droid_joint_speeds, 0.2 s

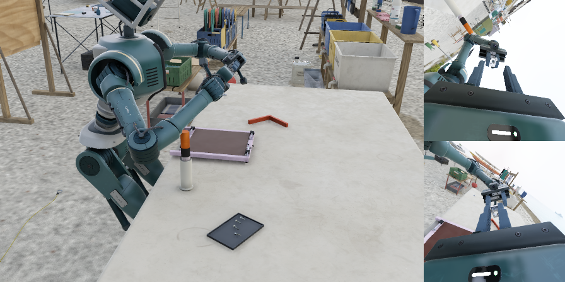R joints 49 50 -45 122 -49 38 84, 383 -21 330, 1 100 0, 71 -1 71, 17. L joints 73 62 -76 116 -11 37 49, 401 58 315, -1 -100 -1, 71 -1 71, 42. Torso joints 333. Base. Camera 589 -1530 738, -14 90 -41, 99 16 1

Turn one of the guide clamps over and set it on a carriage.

[0.00, 0.00, 0.00, 0.00, 0.00, 0.00, 0.00, 1.00, -0.01, 0.02, 0.01, 0.00, 0.01, 0.02, -0.01, 0.62, 0.000, 0.000, 0.000, 0.00]
